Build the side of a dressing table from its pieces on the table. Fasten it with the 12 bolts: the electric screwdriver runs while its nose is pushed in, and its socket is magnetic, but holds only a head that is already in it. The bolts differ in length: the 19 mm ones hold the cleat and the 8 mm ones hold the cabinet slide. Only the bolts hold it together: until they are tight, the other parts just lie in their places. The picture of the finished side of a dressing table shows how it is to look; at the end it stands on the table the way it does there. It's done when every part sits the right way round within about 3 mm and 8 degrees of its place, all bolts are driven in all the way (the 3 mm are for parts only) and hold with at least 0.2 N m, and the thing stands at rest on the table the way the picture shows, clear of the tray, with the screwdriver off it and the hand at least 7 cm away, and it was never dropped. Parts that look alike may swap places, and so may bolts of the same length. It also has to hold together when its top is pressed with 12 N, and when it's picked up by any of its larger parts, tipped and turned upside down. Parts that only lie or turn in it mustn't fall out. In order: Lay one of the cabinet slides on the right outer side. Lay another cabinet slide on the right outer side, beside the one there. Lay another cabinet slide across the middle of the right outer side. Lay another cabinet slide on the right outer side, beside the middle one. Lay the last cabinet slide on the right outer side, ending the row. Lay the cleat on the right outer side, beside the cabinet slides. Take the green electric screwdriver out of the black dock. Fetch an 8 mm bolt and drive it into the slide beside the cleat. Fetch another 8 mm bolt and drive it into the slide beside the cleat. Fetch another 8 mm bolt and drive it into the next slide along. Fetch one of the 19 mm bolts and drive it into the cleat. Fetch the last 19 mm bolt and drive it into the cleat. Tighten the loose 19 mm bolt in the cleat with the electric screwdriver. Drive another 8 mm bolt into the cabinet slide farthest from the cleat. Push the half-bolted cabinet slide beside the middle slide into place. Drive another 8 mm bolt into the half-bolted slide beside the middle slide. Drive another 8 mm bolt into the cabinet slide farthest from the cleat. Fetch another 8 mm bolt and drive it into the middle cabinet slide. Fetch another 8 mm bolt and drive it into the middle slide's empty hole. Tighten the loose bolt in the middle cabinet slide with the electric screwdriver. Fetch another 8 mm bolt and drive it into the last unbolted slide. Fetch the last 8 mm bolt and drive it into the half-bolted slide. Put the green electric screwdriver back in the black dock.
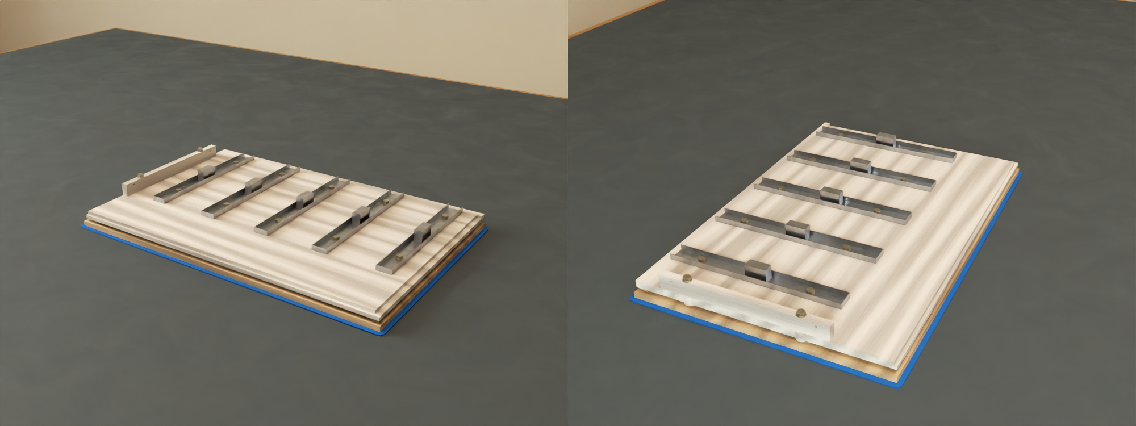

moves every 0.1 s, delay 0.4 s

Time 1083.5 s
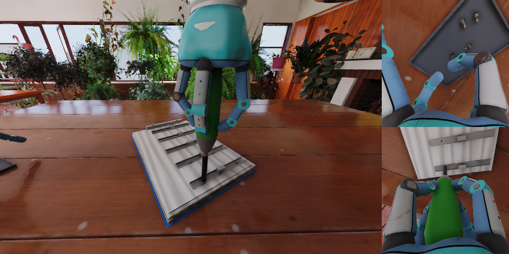C525 R504520291499600501594501465026t500480622i520500622m500519622r479500622e568461324 L379546298500600500406500535015t500514611i596500609m500486612r407500611e377452237 E476525

Rt501530479m504460467
Rt501530480m504460467
Rt501530480m504460467
Rt501530480m504460467
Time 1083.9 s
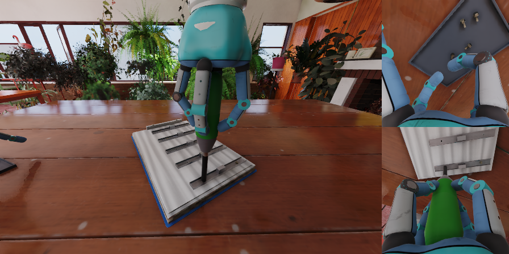C525 R504520291499600501594501465026t500480622i520500622m500519622r479500622e568461324 L379546298500600500406500535015t500514611i596500609m500486612r407500611e377452237 E476525

Rt501530479m504460467
Rt501530479m504460467
Rt501530480m504460467
Rt501530480m504460467
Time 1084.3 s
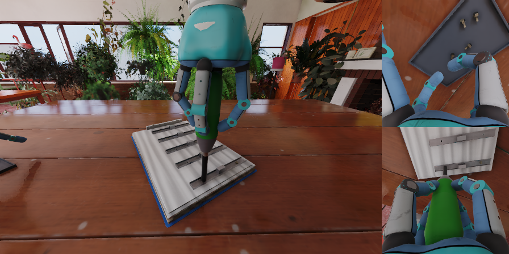C525 R504520291499600501594501465026t500480622i520500622m500519622r479500622e568461324 L379546298500600500406500535015t500514611i596500609m500486612r407500611e377452237 E476525

Rt501530480m504460467
Rt501530479m504460467
R500499499t501530479m504460467 L500498500500505500500t500498499m500503498
R501495499t501530479m504460467 L499498500500515500500t500495497i497500502m500507495r499500499
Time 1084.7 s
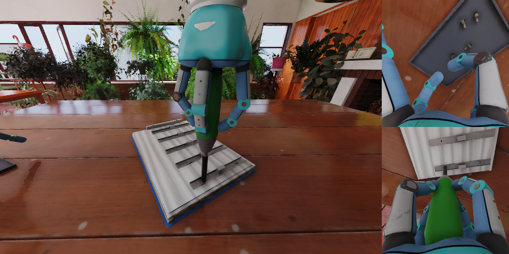C525 R504520291499600501594501465026t500480622i520500622m500519622r479500622e568461324 L379546298500600500406500535015t500514611i596500609m500486612r407500611e377452237 E476525

R501491499t501530479m504460467 L499498500500527500500t500493495i495500504m500512492r501500501
R500488499t501530480i459500465m504460467 L499498499500538500500t500493495i495500504m500512492r504500503
R500480499t501530480m504460467 L499498499500546500500t500503503i503500498m500496504r497500497
R500472499t501530479m504460467 L499499499500549500500
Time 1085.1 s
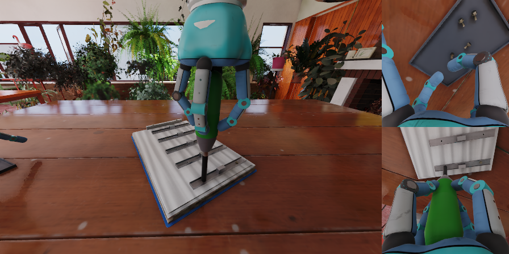C525 R504519291499600501594501465026t500480622i520500622m500519622r479500622e568460324 L379546298500600500409500541012t500513611i596500609m500487611r407500611e376452237 E476525

R496465501t501530479m504460467 L499499500500550500500r494500495
R488461503t501530479m504460467 L499498500500550500500e498504499
R478461507t501530479m504460467 L499499500500550500500
R468465511t501530479m504460467 L499499501501549500500
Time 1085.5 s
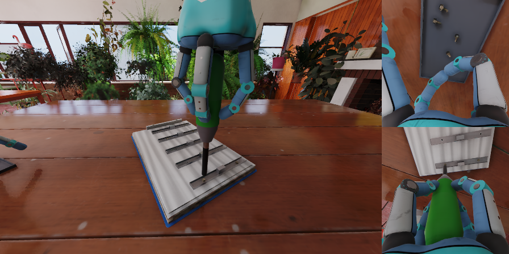C525 R504513291499600501594501465026t500480622i520500622m500519622r479500622e569458324 L378546298500600500449500586002t500509609i594500610m500494607r408500612e375455236 E476525

R462468512t501530479m504460467 L498500500500549500500
R460468512t501530479m504460467 L498498500500550500500
R461468512500500500500t501530479m504460467 L499498499500550500500
R462469512t501530479m504460467 L499498499500550500500
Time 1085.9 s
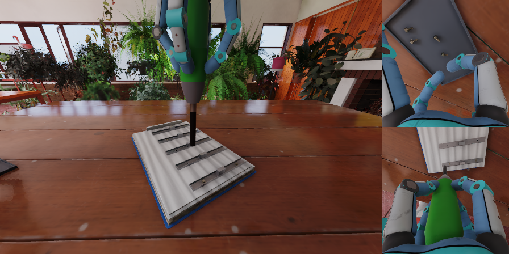C525 R497497296499600501594501466026t500480622i520500622m500519622r479500622e565449325 L378546299500600500520500598010t500512611i597500608m500488611r403500608e374458235 E476525

R464471511t501530480m504460467 L499499500500550500500e499503499
R469475510t501530480m504460467 L499499500500550500500
R476479508t501530479m504460467 L500498500500550500500
R484485506t501530479m504460467 L499499500500550500500
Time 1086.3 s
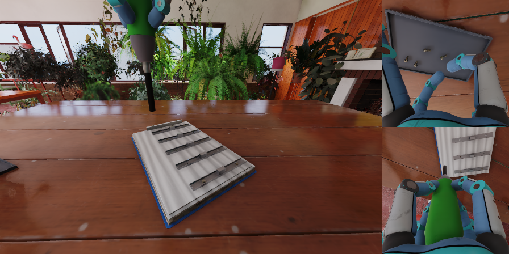C525 R479484301500600500594500466026t500480622i520500622m500519622r479500622e550444322 L377546299500600500582500557011t500512611i597500608m500488611r403500608e372461234 E476525

R490489503500500500500t501530479m504460467e491494491 L498498501501550500500
Rt501530480m504460467 L499499500500549500500e499504499
R500497499t501530480m504460467 L500498499500547500500
Rt501530480m504460467 L500496501500541500500
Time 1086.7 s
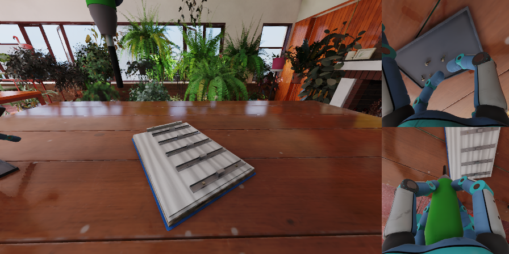C525 R466476306500600500594500466026t500480622i520500622m500519622r479500622e537440316 L376548299500600500599500484011t500512611i597500608m500488611r403500608e372464234 E476525

Rt501530480m504460467 L500499499500533500500
R500498499t501530480m504460467 L499499500500524500500
Rt501530480m504460467 L500499499500515500500
Rt501530480m504460467
